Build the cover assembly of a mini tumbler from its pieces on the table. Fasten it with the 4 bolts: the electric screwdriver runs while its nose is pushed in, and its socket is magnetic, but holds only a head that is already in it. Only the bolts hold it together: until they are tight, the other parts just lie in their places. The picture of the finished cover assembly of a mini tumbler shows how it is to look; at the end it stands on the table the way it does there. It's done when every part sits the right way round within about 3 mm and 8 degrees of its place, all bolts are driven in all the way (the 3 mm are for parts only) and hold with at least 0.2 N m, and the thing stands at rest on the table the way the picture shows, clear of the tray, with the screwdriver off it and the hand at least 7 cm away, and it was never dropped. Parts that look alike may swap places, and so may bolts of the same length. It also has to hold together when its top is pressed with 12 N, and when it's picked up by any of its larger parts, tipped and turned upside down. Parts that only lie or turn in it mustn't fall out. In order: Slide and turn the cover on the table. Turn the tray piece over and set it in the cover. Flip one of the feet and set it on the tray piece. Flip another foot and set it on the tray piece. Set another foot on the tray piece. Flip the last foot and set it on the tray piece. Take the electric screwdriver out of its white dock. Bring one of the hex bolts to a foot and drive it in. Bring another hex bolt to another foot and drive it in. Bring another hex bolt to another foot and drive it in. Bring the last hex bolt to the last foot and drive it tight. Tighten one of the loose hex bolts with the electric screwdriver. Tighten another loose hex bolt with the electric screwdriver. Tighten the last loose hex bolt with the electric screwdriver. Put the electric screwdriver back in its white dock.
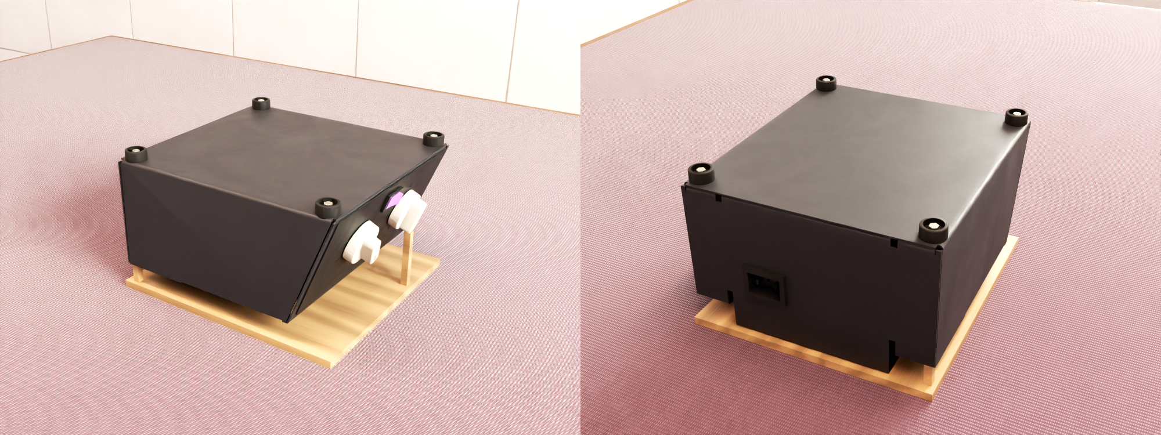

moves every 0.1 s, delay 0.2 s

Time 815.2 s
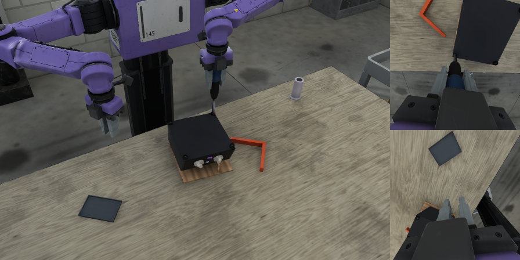C543 R438676433501600500413501550020e362624467 L516672487500600500406500466034e577604543

hold
hold
hold
hold
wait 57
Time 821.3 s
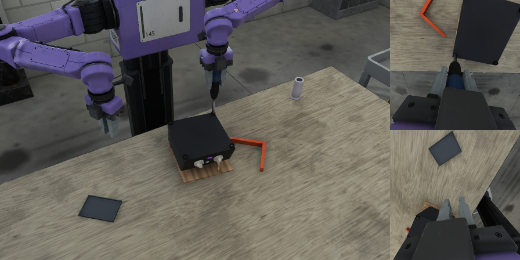C543 R438676433501600500413501550020e362624467 L516672487500600500406500466034e577604543

hold
hold
hold
hold
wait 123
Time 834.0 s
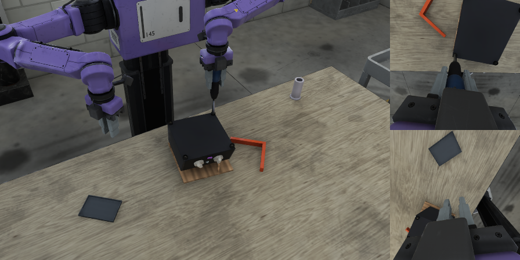C543 R438676433501600500413501550020e362624467 L516672487500600500406500466034e577604543

hold
hold
hold
hold
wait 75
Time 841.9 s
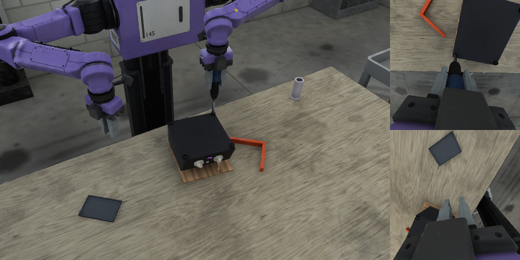C543 R438676433501600500413501550020e362624467 L516672487500600500406500466034e577604543

hold
hold
hold
hold
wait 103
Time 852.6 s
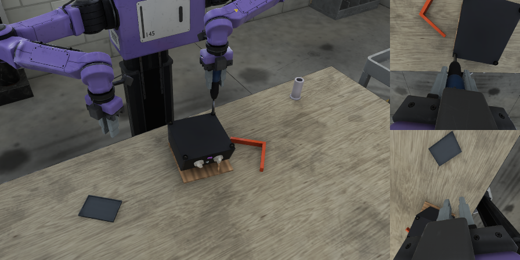C543 R438676433501600500413501550020e362624467 L516672487500600500406500466034e577604543

hold
hold
hold
hold
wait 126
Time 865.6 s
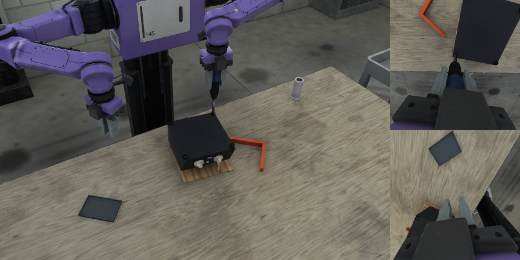C543 R438676433501600500413501550020e362624467 L516672487500600500406500466034e577604543

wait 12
L500503500
L500501500
L500498500
L501494500
L503489501
L507484504500499500500
L515479510500497500500
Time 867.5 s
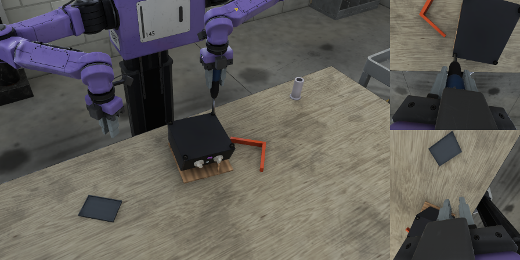C543 R438677432501600500413501550020e362624467 L516671487500600501406500466034e577603543

L525482518500494500500e514496529
L538488526500492500500
L548495532500490500500e525510553
L555500536500489500500
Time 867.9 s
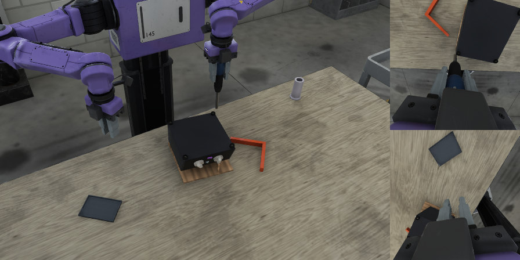C543 R438677432501600500413501550020e362624467 L520665490500600500407500463034e579600549

L557502537501488500500
L557503537501488499500e516523564
L556503537501488499500
L556503539501488499500
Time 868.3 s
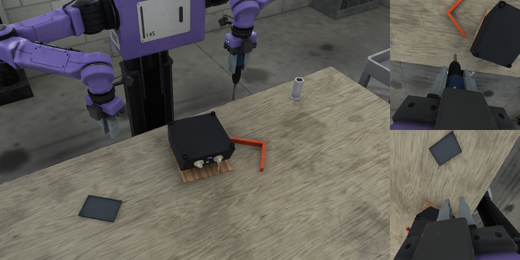C543 R439677432501600500413501550020e362624467 L538665501499600500412499452034e587605570

L557503540501487500500
L558504541501487500500
L558504540501487500500
L558504540501488499500
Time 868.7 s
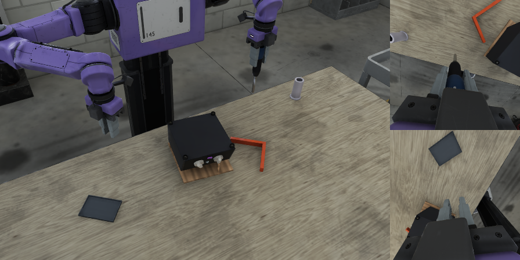C543 R438677432501600500413501550020e362624467 L557666515499600500420499439034e590615592

L558503539501488499500
L559503539501488499500
L559502538501488499500
L558501538500488499500e483519527
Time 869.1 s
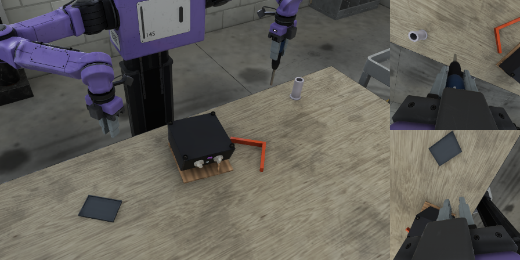C543 R438677432501600500413501550020e362624467 L577667529499600500430499428034e585628611

Re501497500 L555501537500488499500
L551502535501489500500
L544502530501490500500
L533502523501493499500
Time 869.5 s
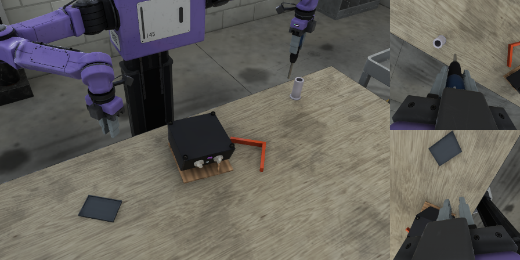C543 R438677432501600500413501550020e362624467 L596668542499600499441499419034e579636621

L522501515500495499500
L511500508
hold
hold
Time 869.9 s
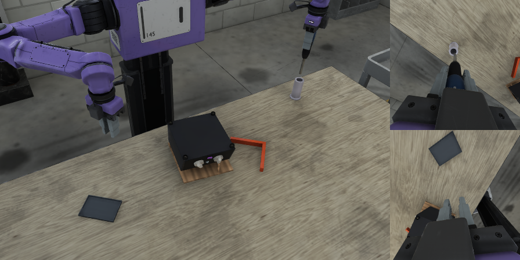C543 R439676432501600500413501550020e362623467 L609669551499600500449500414034e576638624

hold
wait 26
L500501500
L500504500
L499512500e498508501
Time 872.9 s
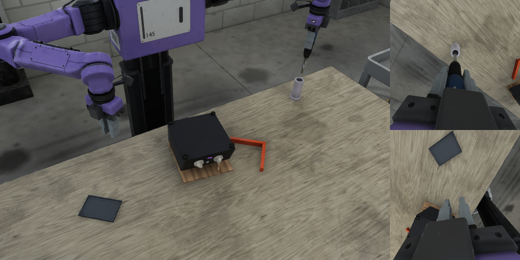C543 R438677432501600500413501550020e362623467 L610669551500600500450500413034e576638624

L498521500
L498531500
L499537501
L500541501
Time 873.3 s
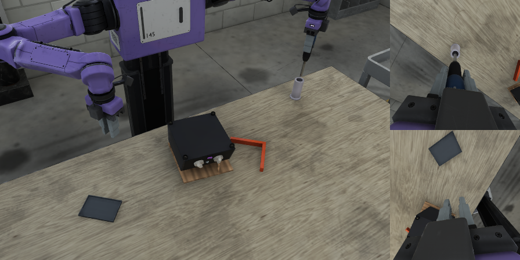C543 R438677432501600500413501550020e362623467 L610674551500600500450500413034e575640625

L500542500
L500539500e494512502
L499533500
L499524500
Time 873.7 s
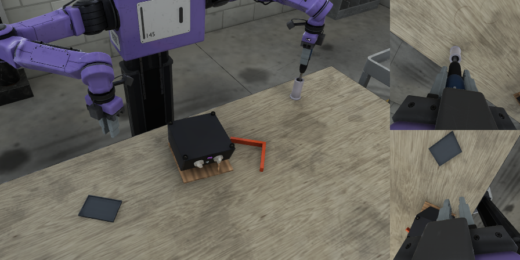C543 R438676432501600500413501550020e362623467 L610689551499600500450500413034e573644626

L499517501
L499511500
L500506500
L500503500
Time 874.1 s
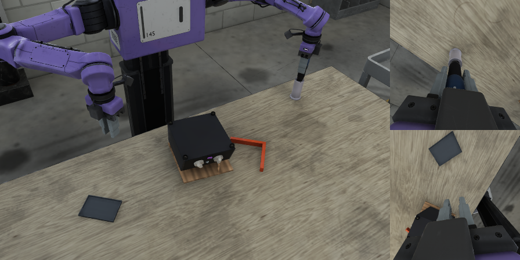C543 R438677432501600500413501550020e362623467 L610698552500600500450500413034e572646626

hold
hold
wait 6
L501501500500500500528
hold
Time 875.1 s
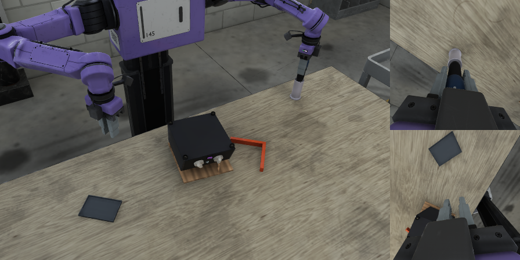C543 R438677432501600500413501550020e362623467 L609699551499600500450499413034e572647626

hold
hold
hold
L500496500
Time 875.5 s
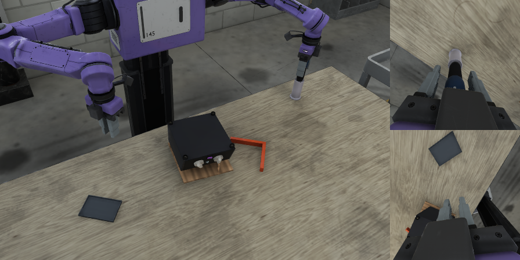C543 R438677432501600500413501550020e362623467 L610699551499600500450499413062e572647626

L500490500
L500480500
L500471500
L500462501
L500456501
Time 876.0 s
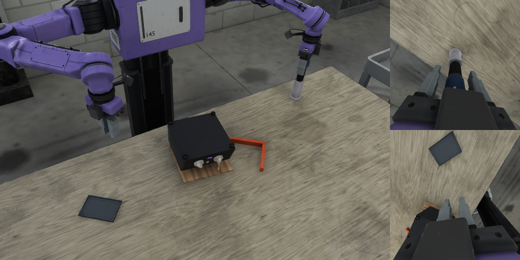C543 R438677432501600500413501550020e362623467 L610696551499600500450499413062e572646626

L500455501
L500460500501500500500
L500469500
L500478500
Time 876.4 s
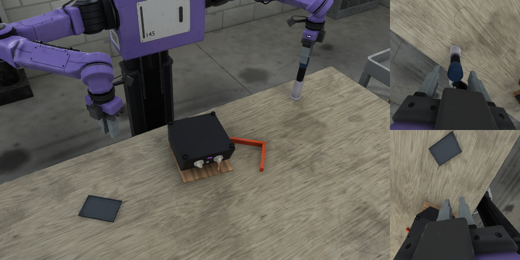C543 R438677432501600500413501550020e362623467 L610682552499600499450499413062e573642626

L500487500
hold
hold
hold
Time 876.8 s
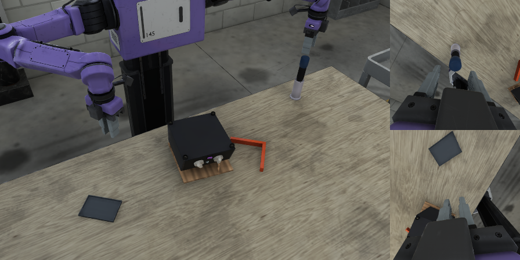C543 R438677432501600500413501550020e362623467 L610673552500600500450500413062e575639625

hold
hold
hold
hold
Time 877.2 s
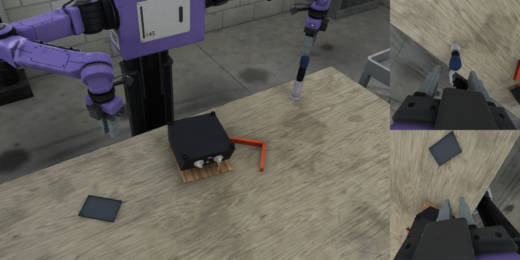C543 R438677432501600500413501550020e362623467 L610673552499600500450500413062e575639625

hold
hold
hold
hold
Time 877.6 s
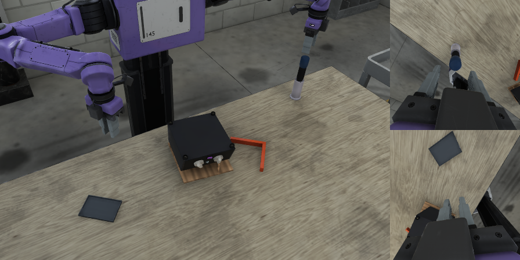C543 R438677432501600500413501550020e362623467 L610673552499600500450500413062e575639625

done
